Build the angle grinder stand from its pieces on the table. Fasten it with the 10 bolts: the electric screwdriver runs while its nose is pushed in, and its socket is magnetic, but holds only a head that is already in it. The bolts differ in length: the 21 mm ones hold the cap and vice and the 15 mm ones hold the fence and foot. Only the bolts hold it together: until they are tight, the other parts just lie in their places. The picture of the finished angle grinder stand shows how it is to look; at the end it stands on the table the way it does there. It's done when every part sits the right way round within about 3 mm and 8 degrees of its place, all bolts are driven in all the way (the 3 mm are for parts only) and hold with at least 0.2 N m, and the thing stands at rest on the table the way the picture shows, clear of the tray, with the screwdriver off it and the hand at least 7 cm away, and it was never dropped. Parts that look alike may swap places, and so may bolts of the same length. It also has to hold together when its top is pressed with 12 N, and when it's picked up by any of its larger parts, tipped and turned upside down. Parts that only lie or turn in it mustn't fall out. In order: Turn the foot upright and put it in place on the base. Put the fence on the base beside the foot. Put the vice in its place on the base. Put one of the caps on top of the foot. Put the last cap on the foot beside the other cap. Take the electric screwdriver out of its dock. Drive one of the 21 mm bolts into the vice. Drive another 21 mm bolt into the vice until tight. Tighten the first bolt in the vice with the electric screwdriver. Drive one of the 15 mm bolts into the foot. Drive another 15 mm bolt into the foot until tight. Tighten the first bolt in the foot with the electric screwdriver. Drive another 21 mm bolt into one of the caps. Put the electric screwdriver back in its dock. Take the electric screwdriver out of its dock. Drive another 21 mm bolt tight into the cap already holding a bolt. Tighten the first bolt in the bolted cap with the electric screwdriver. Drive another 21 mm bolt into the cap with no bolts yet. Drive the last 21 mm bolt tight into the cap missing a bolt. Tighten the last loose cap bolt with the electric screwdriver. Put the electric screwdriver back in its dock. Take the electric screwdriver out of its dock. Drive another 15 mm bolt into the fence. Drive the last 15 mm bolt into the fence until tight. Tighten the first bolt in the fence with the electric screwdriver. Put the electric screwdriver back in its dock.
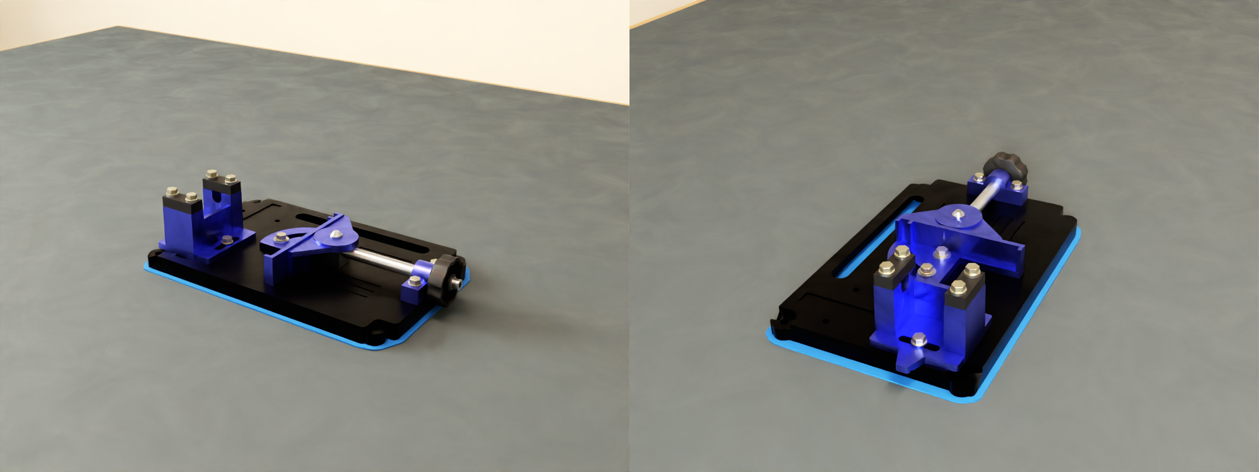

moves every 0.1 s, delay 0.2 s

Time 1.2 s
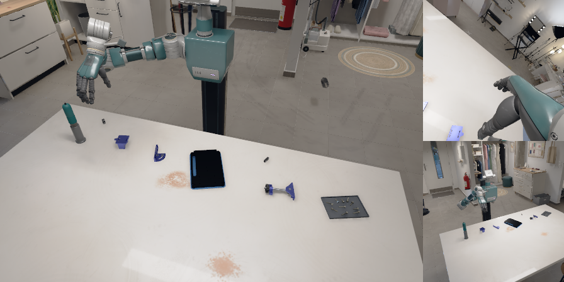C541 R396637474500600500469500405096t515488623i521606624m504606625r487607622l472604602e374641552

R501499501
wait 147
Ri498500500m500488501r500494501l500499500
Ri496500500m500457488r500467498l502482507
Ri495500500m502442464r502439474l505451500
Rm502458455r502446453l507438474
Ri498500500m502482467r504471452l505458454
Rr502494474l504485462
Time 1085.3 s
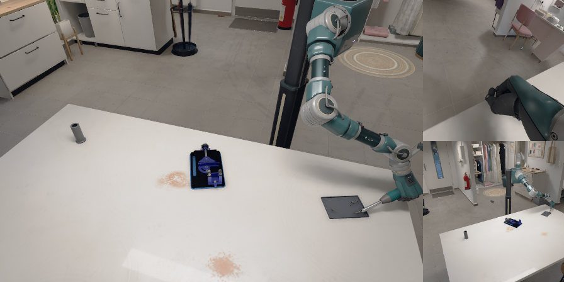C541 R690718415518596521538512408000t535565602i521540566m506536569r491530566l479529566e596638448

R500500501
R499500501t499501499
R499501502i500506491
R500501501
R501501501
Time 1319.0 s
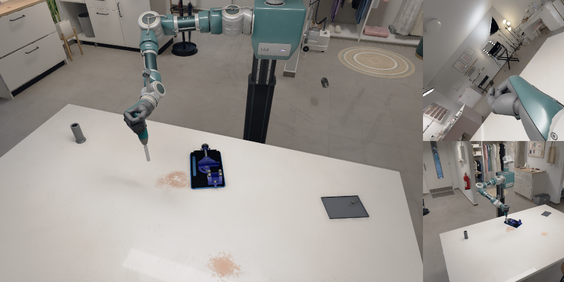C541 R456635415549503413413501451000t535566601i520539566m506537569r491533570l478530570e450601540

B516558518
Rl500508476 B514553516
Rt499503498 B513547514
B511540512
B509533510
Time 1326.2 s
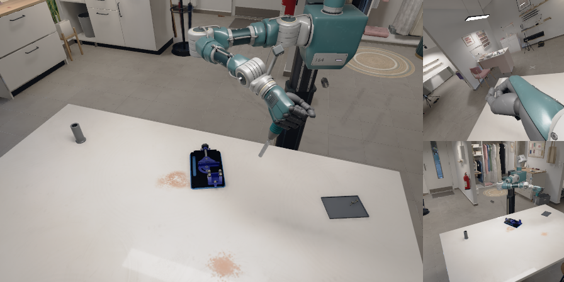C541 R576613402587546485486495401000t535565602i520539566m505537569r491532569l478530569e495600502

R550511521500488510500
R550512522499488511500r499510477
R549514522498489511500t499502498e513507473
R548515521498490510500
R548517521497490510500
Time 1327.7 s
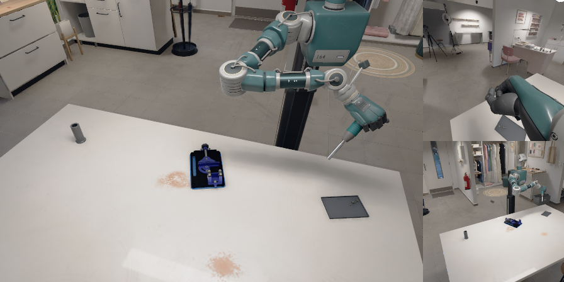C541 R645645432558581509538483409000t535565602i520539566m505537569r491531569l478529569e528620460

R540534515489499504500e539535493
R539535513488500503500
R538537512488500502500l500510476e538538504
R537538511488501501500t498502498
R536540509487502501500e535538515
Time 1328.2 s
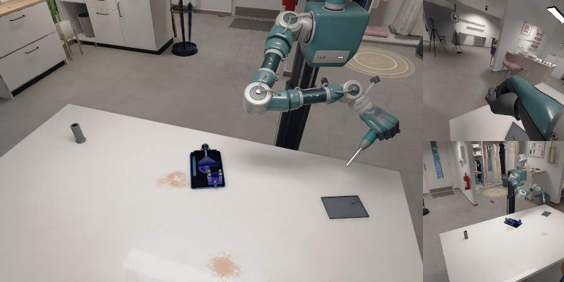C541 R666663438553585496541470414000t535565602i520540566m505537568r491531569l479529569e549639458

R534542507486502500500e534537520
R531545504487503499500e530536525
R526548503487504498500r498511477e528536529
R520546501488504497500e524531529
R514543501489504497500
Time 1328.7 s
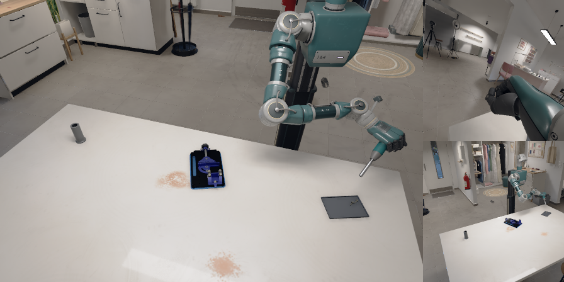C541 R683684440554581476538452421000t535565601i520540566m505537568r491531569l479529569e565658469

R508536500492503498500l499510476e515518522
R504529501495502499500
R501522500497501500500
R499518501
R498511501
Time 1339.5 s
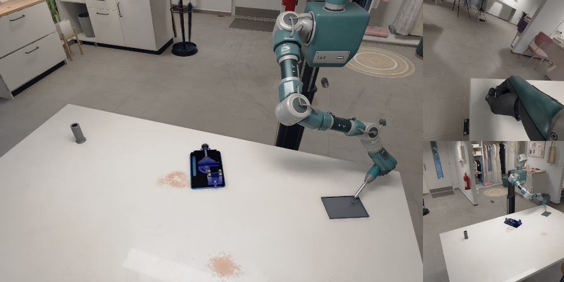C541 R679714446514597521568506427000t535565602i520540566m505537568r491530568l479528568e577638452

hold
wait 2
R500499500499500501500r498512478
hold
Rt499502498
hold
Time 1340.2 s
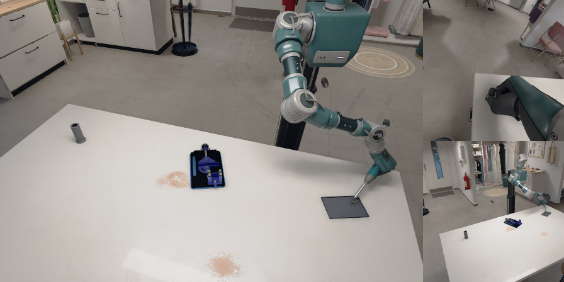C541 R678715447507596526569514429000t535565601i520540566m505537568r491530568l479528568e578636451

hold
hold
hold
hold
Rt500502499
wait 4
R499499500498500501500t499502500
R497500498498500502500
R496500498498500503500
R498502498497500503500
R500503500497500503500t499502498i500506489l500511476
R501505501
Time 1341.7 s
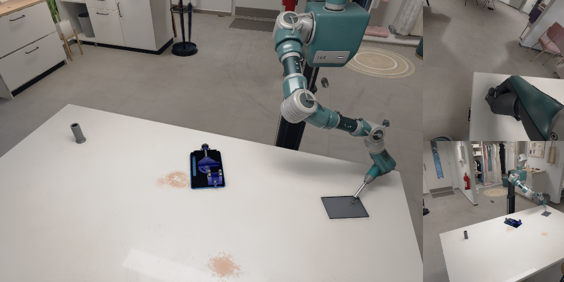C541 R676715446505597525569514429000t535565603i520540566m505537568r491530568l479528568e578635450

R500504501e503499500
R500503501l499511476
R500501500
R501501501
R500501501
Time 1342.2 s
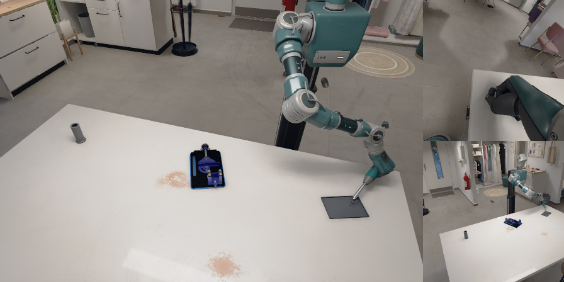C541 R676717446504597523569514429000t535565602i520540566m505537568r491530568l480528568e580636451

R500501501
R500501501l499511477
R500501501
R500501500
R500501500
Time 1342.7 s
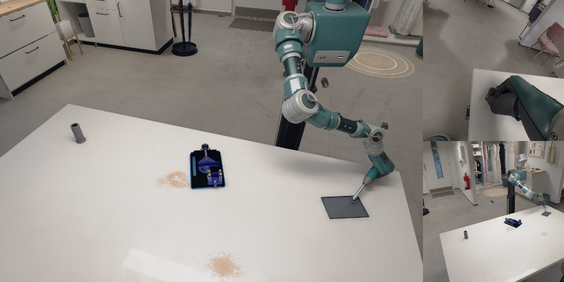C541 R676719446504597523569514429000t535565602i520540566m505537568r491530568l479528568e580637451

R500501501l498511477
R501501501
R501502501
R500498501
Rl499511477
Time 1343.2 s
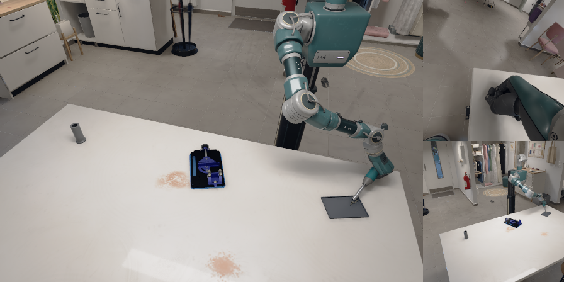C541 R676720446503597522569514429000t535565602i520540566m505537568r491530568l479528568e580637452

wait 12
Rr497512478
hold
hold
hold
Rt498502499r498512478
hold
hold
hold
R500497498
R499495494
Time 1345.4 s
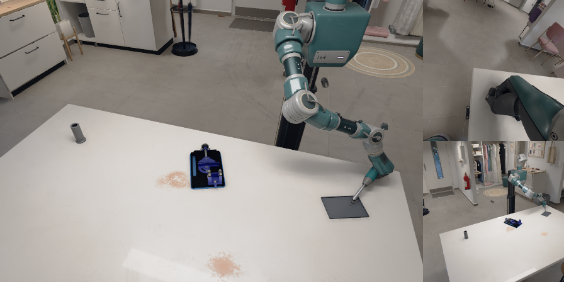C541 R676719446504597523569514429000t534565602i520540565m505537568r491530568l479528568e580637451

R497495492
R496498494
R496500497r498512479
R498500498
Rt499501498i499506489
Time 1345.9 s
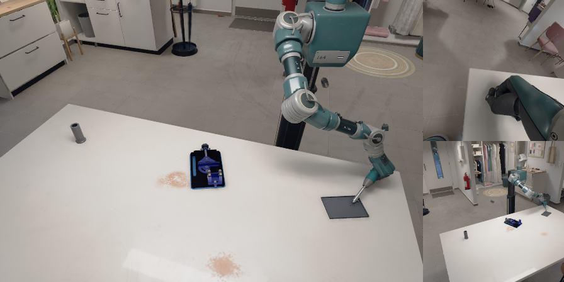C541 R675718443504597523569514429000t534565602i520540565m505537568r491530568l479528568e579636451

R500499499
R499499498
R498500497
R497500497
R496500498t500502500
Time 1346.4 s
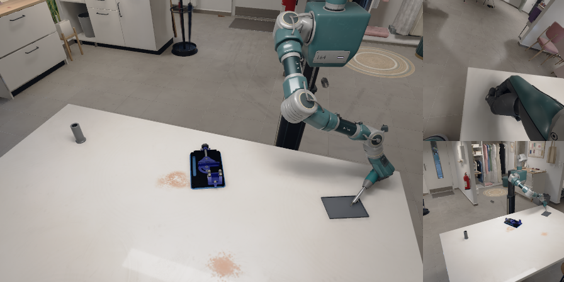C541 R674719442504597523569514429000t534565601i520540565m505537568r491530568l479528568e578636451

R495500497r499512479
R495499496
R495499495
R495499495
R494499495l499511477
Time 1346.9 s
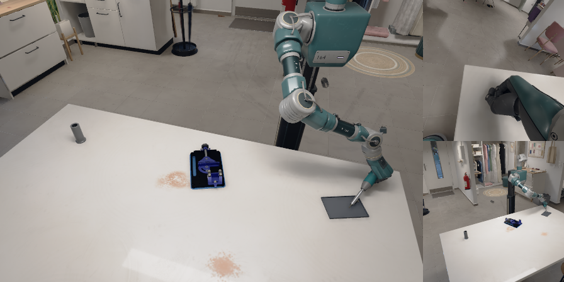C541 R672719440504597523569514429000t535565602i520540566m505537568r491530568l479528568e577635450

R494498495m499506488r498512479
R496498497
hold
R500499501
hold
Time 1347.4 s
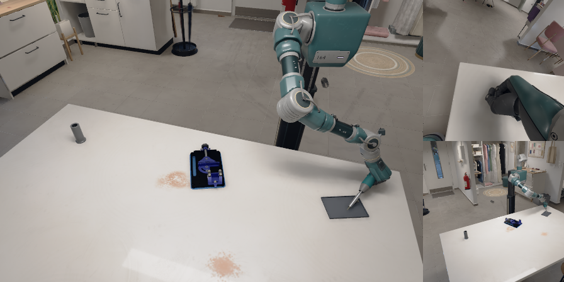C541 R670719438504597523569514429000t535565602i520540566m505537568r491530568l479528568e575634450

hold
hold
hold
hold
hold
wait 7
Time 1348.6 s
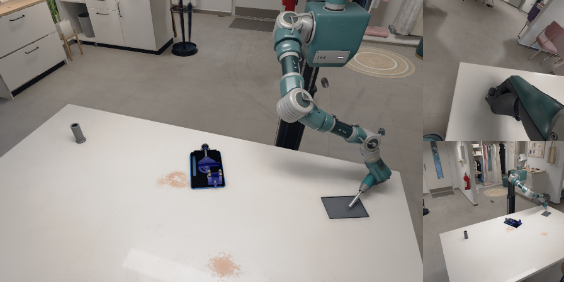C541 R669719438504597523569514429000t535565602i520540566m505537568r491530568l479528568e575634450

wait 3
R499499500l499511478
R499499499
R499499498
R500499497
R500499497t499502498
R499499498
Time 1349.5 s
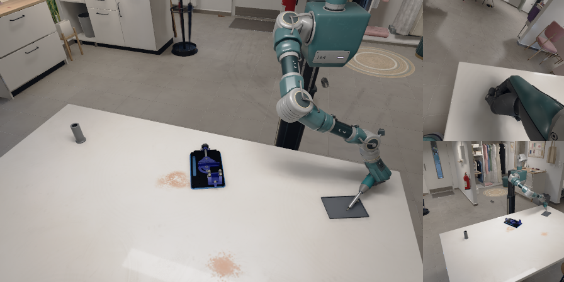C541 R669719437504597523569514429000t535565602i520540566m505537568r491530568l479528568e574634450

R498499499
R497499499
R496498498t499502499
R495498496m500506487
R494498495e497494497
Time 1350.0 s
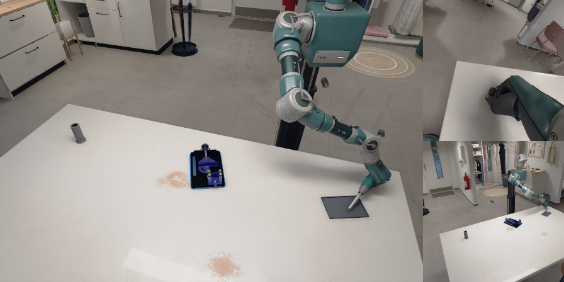C541 R668719435504597523569514429000t535566601i520540566m505537568r491530568l479528568e573634450

R494499494
R495499495
R497499497t499502500
R499499499m499506487
hold
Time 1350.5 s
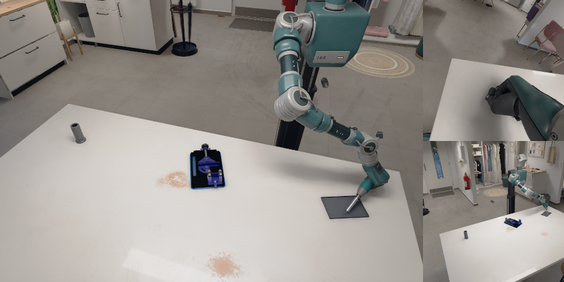C541 R665719433504597523569514429000t535565602i520540566m506537568r491530568l480528568e572632449

hold
Rt499502498
hold
hold
Rr498512480
Rl498511478
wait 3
Rl499511478
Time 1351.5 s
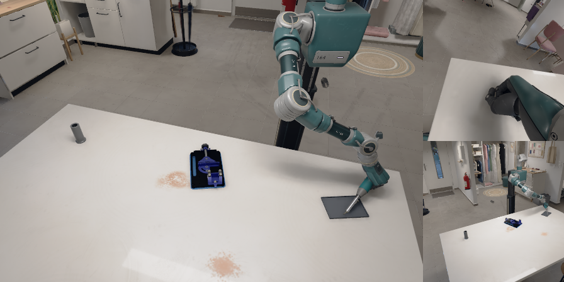C541 R665719432504597523569514429000t535565602i520540566m505537568r491530568l479528568e572632449

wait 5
R500499500
R500499499
R499499499
R499499499
R498499500
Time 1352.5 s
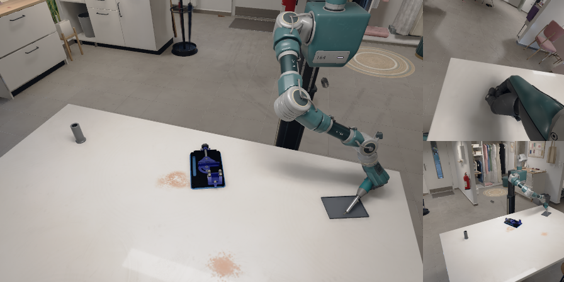C541 R665719432504597523569514429000t535565602i520540566m505537568r491530568l479528568e572632449

R498499500
R497499500
hold
R498499499
R498499497
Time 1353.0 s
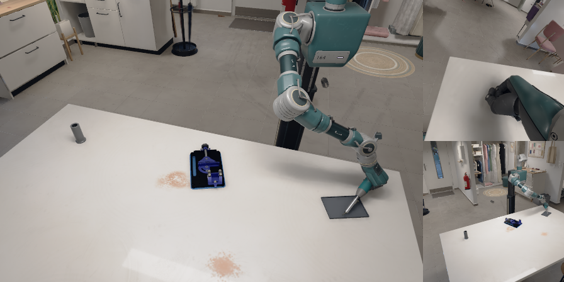C541 R663719431504597523569514429000t535565602i520540566m505537568r491530568l479528568e571632449

R497498496
R497498497
R497498499
R498499499
R503499492499505501500
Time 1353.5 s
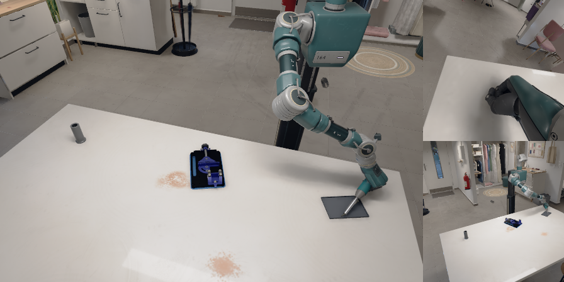C541 R662719430504597523569514429000t535565602i520540566m505537568r491530568l479528568e570631449

R510499483499512501500
R515498476499517501500
R515498473499518500500e522505502
R511499475499516500500
R506500479499513501500t499502498
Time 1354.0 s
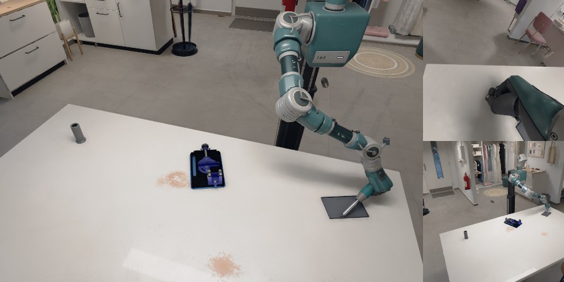C541 R666719421508597522553514417000t535565602i520540566m505537568r491530568l479528568e575634450

R501500486499509501500
R498499492
hold
Rt499502499
hold
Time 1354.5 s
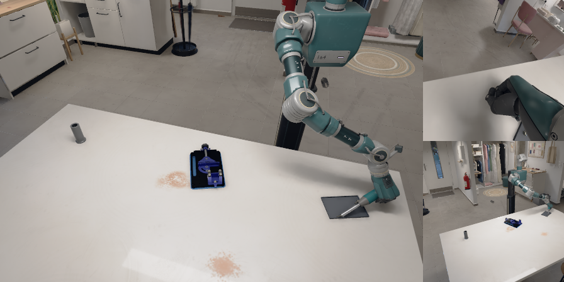C541 R667719414511597520541514410000t535566601i520540566m505537568r491530568l479528568e579635450

hold
hold
hold
Rt499502500
hold
hold
hold
hold
Rt499502498
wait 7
R498499501
R496499501500500501500
R494499501
R495499501
R495499501
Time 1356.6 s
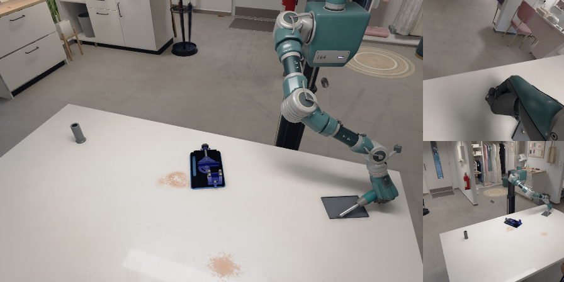C541 R666719414511597520541514410000t535565602i520540566m505537568r491530568l479528568e578635450

R495499501
R494499501
R495499501
R497499501
hold
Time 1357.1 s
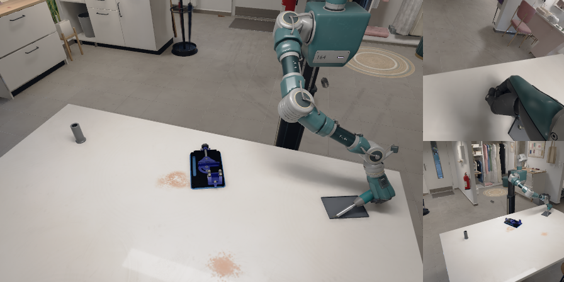C541 R663719414511597520541514410000t535565602i520540566m505537568r491530568l479528568e575635450

Rl499511478
hold
hold
hold
hold
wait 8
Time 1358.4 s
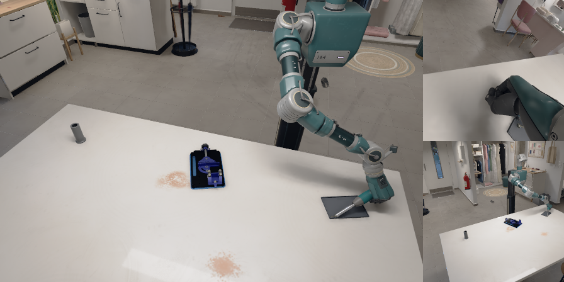C541 R663719414511597520541514410000t535565602i520540566m505537568r491530568l480528568e575635450

Rt499503498i500506489
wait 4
R500498501500501500500
hold
hold
R499499500
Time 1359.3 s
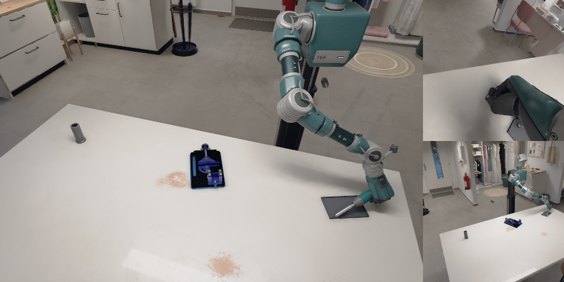C541 R663719414511597520541514410000t535566602i520540566m505537568r491530568l480528568e574635450

Rt500502499
R499499500
R499499500
R498499500
Rt499502498
R499499500
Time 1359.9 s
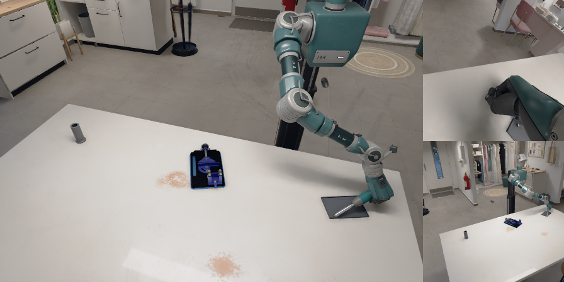C541 R662719414511597520541514410000t535565602i520540566m505537568r491530568l480528568e574634450

R499500500
hold
hold
R500499501t499502499
Re501497498
hold
